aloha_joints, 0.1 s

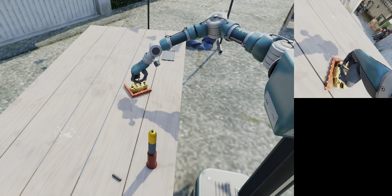R joints 91 54 -115 72 107 -33 -14, 648 -315 846, -3 -1 -100, 91 41 -4, 0, tips 17 35 106, 19 55 108, 7 44 68, -10 41 61, -21 40 55. Torso joints 670. Base. Camera 426 527 1538, 15 -71 -69, -98 -20 -1
[1.590, 0.947, -2.002, 1.265, 1.860, -0.577, -0.240, 0.00, 0.017, 0.035, 0.106, 0.019, 0.055, 0.108, 0.007, 0.044, 0.068, -0.010, 0.041, 0.061, -0.021, 0.040, 0.055, 0.670, 0.000, 0.000, 0.000]

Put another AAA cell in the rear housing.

[1.459, 0.914, -1.814, 1.052, 2.103, -0.740, -0.718, 0.00, 0.018, 0.037, 0.105, 0.019, 0.052, 0.106, 0.007, 0.044, 0.068, -0.010, 0.041, 0.062, -0.021, 0.040, 0.056, 0.670, 0.000, 0.000, 0.000]
